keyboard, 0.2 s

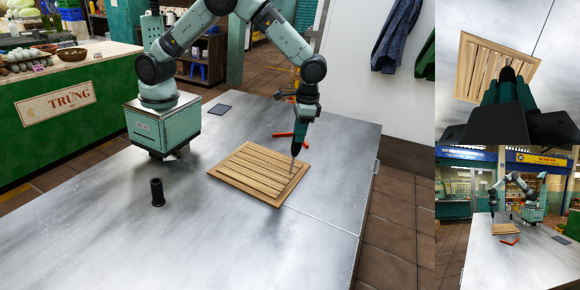R 281 424 746, 0 100 0, -11 0 -99, 32. Camera 649, 1 53 85, 100 -2 0

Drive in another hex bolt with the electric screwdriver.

> a2 f4 x10
